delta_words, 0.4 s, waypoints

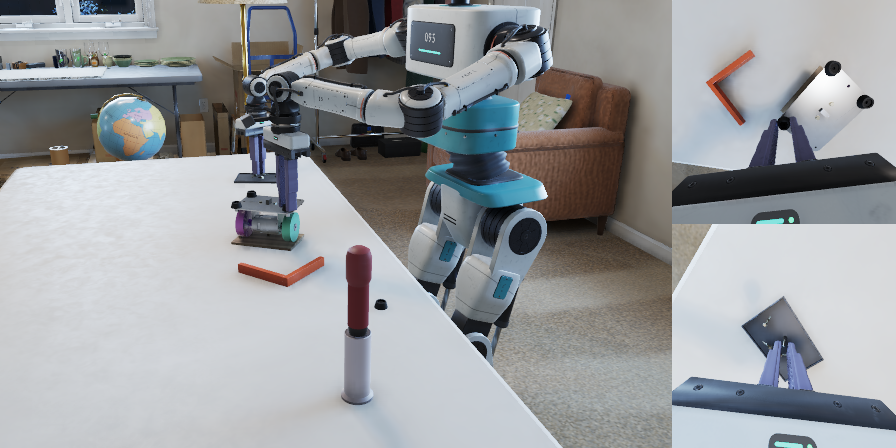R -242 541 1970, 0 100 0, -68 0 -73, 12. L -108 459 1386, 0 100 0, -54 0 84, 23. Base. Camera 572, 0 34 94, 100 0 0

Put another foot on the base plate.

R right 0 L down 4 near 1 tipaway 0 close 23 B500500500
